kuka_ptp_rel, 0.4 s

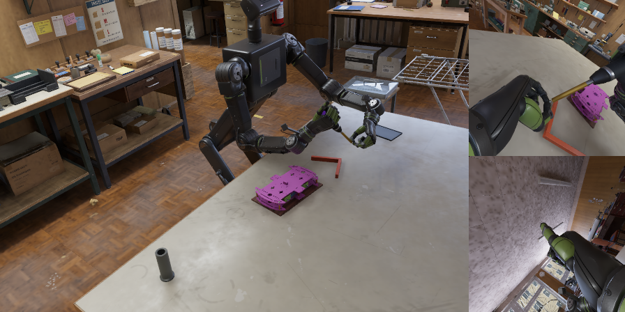R joints 10 0 7 99 130 -47 -5, 490 -136 1080, 0 78 62, 92 -24 30, 0, tips 66 95 80, 22 42 74, 5 40 73, -12 38 72, -28 41 73. L joints 48 5 -32 54 84 -65 3, 559 -66 866, -47 -73 -50, -86 51 6, 0, tips 19 -40 106, 20 -53 107, 6 -45 63, -10 -43 56, -22 -42 51. Torso joints 392. Base. Camera 1198 -1470 1759, -59 62 -52, 76 64 -9

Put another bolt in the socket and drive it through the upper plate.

R: PTP_REL {A1 0.06, A2 0.00, A3 0.02, A4 -0.13, A5 0.02, A6 -0.04, A7 -0.02}
L: PTP_REL {A1 -5.03, A2 1.61, A3 0.65, A4 8.63, A5 -3.14, A6 6.68, A7 3.13}
